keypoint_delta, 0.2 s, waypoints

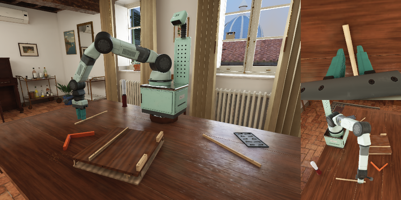R -463 376 1024, 1 100 0, -89 1 46, 28. Camera 406, 0 24 97, 100 1 0

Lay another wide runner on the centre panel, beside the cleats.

R500510500
